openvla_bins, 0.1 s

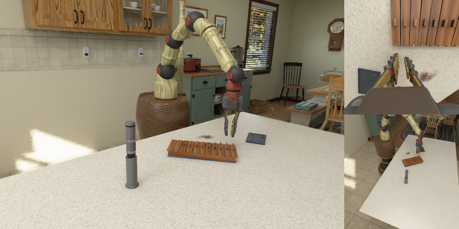R 283 86 1182, -3 96 27, -99 -6 12, 16. Base. Camera 474, 2 -96 -27

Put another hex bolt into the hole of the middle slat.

145 126 135 128 126 128 26 128 128 128
